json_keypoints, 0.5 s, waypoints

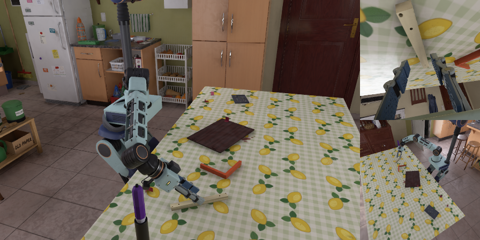R 498 -482 52, 58 39 -71, -56 83 -1, 48. Base. Camera 721 -1236 726, -31 85 -43, 94 33 -3
{"arm": {"points": [427.7, -529.3, 136.8, 517.0, -510.4, 51.7, 478.5, -453.9, 51.4]}, "base": [0.0, 0.0, 0.000]}

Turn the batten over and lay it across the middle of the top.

{"arm": {"points": [425.5, -526.6, 124.0, 510.2, -500.9, 38.9, 481.0, -458.1, 38.6]}}
